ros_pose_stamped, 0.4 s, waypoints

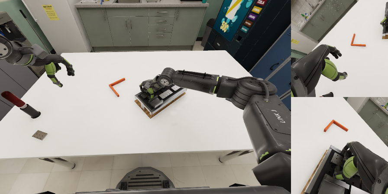R 550 -17 58, -10 13 -99, 81 59 -1, 25, tips 16 19 107, 16 75 108, 6 44 73, -10 40 64, -21 39 58. L 480 331 263, 0 0 -100, -98 17 0, 58, tips 15 -10 124, 24 -83 125, 7 -83 125, -10 -41 66, -21 -39 60. Base. Head -2 49. Camera 100 -1 572, 65 -2 -76, -3 -100 0
right_pose: {position: {x: 0.5500, y: -0.0173, z: 0.0583}, orientation: {x: -0.451, y: -0.889, z: -0.033, w: 0.075}}
right_gripper: {position: 0.0253}
right_thumb: {thumb_x: 0.0161, thumb_y: 0.0190, thumb_z: 0.1065}
right_index: {index_x: 0.0164, index_y: 0.0748, index_z: 0.1075}
right_middle: {middle_x: 0.0062, middle_y: 0.0437, middle_z: 0.0726}
right_ring: {ring_x: -0.0104, ring_y: 0.0401, ring_z: 0.0641}
right_little: {little_x: -0.0213, little_y: 0.0391, little_z: 0.0578}
left_pose: {position: {x: 0.4797, y: 0.3309, z: 0.2634}, orientation: {x: 0.642, y: -0.766, z: 0.000, w: 0.002}}
left_gripper: {position: 0.0578}
left_thumb: {thumb_x: 0.0153, thumb_y: -0.0101, thumb_z: 0.1244}
left_index: {index_x: 0.0239, index_y: -0.0830, index_z: 0.1255}
left_middle: {middle_x: 0.0066, middle_y: -0.0828, middle_z: 0.1251}
left_ring: {ring_x: -0.0103, ring_y: -0.0406, ring_z: 0.0658}
left_little: {little_x: -0.0212, little_y: -0.0393, little_z: 0.0595}
base: {forward: 0.0000, left: 0.0000, turn_left: 0.000}
head: {pan: -0.033, tilt: 0.862}

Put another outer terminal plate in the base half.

right_pose: {position: {x: 0.5387, y: -0.0785, z: 0.1188}, orientation: {x: -0.490, y: -0.870, z: -0.025, w: 0.058}}
right_gripper: {position: 0.0259}
right_thumb: {thumb_x: 0.0162, thumb_y: 0.0182, thumb_z: 0.1067}
right_index: {index_x: 0.0159, index_y: 0.0747, index_z: 0.1074}
right_middle: {middle_x: 0.0062, middle_y: 0.0437, middle_z: 0.0737}
right_ring: {ring_x: -0.0104, ring_y: 0.0401, ring_z: 0.0651}
right_little: {little_x: -0.0214, little_y: 0.0391, little_z: 0.0588}
left_pose: {position: {x: 0.4794, y: 0.3306, z: 0.2636}, orientation: {x: 0.642, y: -0.766, z: 0.000, w: 0.001}}
left_gripper: {position: 0.0575}
left_thumb: {thumb_x: 0.0154, thumb_y: -0.0099, thumb_z: 0.1244}
left_index: {index_x: 0.0232, index_y: -0.0828, index_z: 0.1255}
left_middle: {middle_x: 0.0066, middle_y: -0.0826, middle_z: 0.1250}
left_ring: {ring_x: -0.0104, ring_y: -0.0408, ring_z: 0.0656}
left_little: {little_x: -0.0212, little_y: -0.0392, little_z: 0.0596}
